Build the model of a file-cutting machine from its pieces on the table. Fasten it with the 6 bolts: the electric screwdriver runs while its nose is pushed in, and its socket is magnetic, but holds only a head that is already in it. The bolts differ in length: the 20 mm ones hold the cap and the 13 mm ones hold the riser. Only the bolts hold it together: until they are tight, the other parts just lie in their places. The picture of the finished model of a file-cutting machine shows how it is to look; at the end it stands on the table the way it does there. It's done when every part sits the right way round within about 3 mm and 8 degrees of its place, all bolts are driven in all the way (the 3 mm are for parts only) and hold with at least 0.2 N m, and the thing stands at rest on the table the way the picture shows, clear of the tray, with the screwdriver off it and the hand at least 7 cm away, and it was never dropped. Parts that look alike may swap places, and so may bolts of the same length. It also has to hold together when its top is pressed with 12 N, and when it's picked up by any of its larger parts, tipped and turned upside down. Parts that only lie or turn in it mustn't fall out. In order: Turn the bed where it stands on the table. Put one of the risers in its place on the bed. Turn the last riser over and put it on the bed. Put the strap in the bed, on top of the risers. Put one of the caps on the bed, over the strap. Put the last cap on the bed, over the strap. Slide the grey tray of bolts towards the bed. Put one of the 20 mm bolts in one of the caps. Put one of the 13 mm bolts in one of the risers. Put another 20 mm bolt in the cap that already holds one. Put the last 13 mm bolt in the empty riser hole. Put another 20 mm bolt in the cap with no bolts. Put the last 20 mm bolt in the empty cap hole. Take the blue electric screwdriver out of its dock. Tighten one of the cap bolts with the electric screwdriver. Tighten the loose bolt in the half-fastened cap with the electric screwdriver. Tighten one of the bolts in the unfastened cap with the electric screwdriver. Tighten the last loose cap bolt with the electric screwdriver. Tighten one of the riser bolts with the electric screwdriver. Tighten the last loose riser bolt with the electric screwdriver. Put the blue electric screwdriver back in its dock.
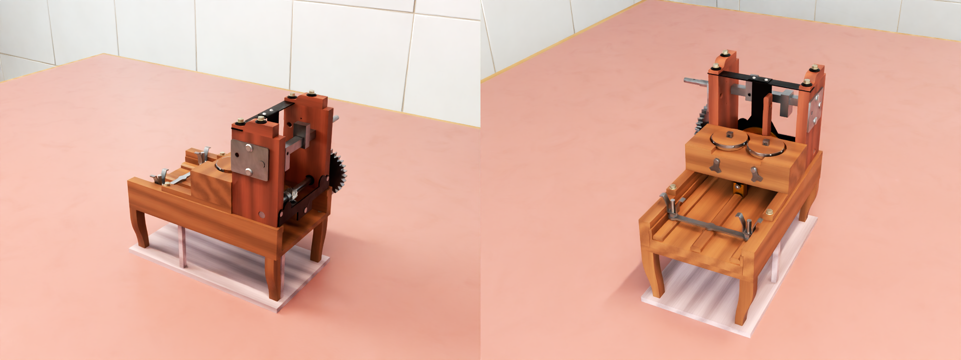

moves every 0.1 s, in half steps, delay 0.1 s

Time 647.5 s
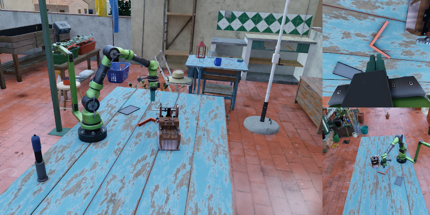C524 R492665648505600492516491402006e432580611

R564458426509506464500
R564460424511506463500
R565462421511506463500
R565462421511506463500
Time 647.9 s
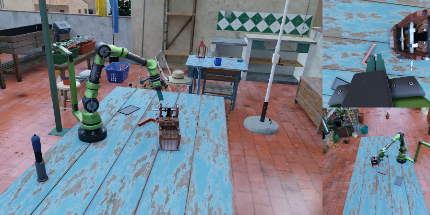C524 R507656631533594499509495401006e422575602

R564462424511506465500
R562462425511506469500
R555468430508504477500
R546478440503502486500
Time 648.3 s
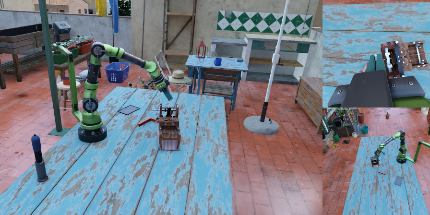C524 R520648614555584504504502400006e417574597

R533494458
R519512477
R509514490
R503508497
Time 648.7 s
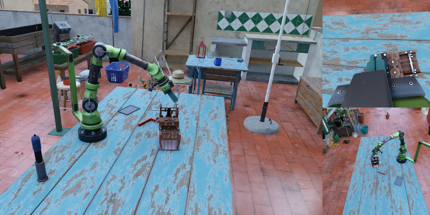C524 R527648606558581504504503400006e420574596

R500502500502500499500
hold
hold
hold
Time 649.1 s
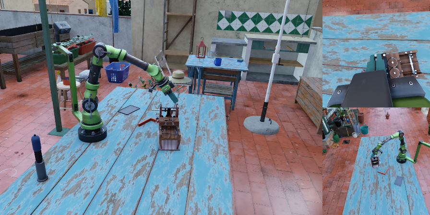C524 R527648606559581505504503400006e420575596

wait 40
R500502500
R501502502501498502500
hold
R500502500501500502500
hold
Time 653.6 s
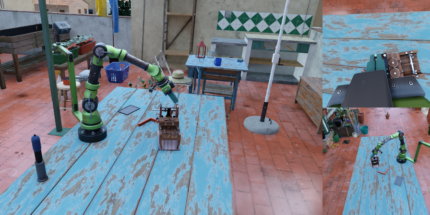C524 R527648606558581506505504400006e421575596

hold
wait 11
R500500500500494500500
R500498500500490500500
R500502500500492500500
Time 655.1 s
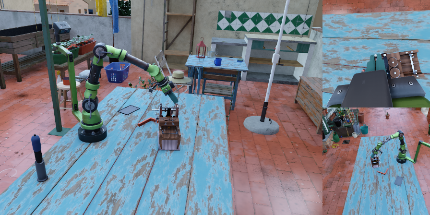C524 R527649606557582507506504400006e421575596

R500506500
R499506498
R499504498
R500504500
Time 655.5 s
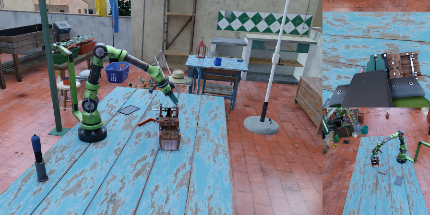C524 R527649606557582509510504401006e421575595

hold
hold
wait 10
R500500500
R500496500
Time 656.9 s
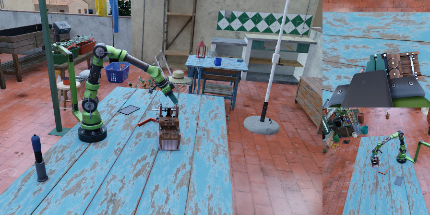C524 R527649606557581509510504401006e421575595

hold
hold
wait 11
R500500500500502500500
R500500500498508501500
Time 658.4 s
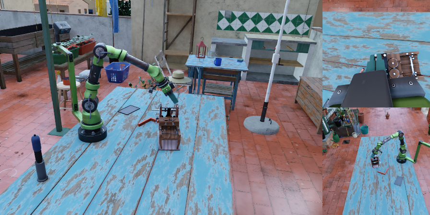C524 R527649606557582509510504401006e421575595

R500500500497512499500
R501500502497512499500
R500500500497510499500
R500502500
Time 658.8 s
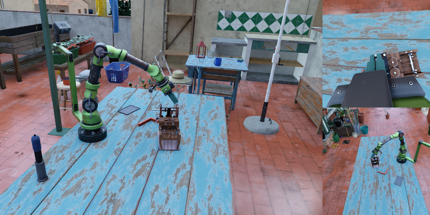C524 R527649606558582503502502400006e421575597

R498506501
R500506500
R500506500
hold
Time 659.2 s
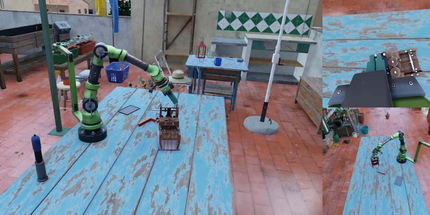C524 R527650606558581501500502400006e421575597

hold
hold
hold
hold
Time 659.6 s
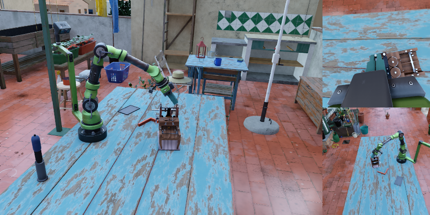C524 R527650606558581502500502400006e421575597

hold
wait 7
R500504500
R500508500
R499510498
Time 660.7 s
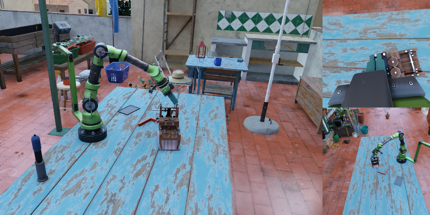C524 R527651606558581502500502400006e421575597

R499510498
R500508500
R500506500
R500504500
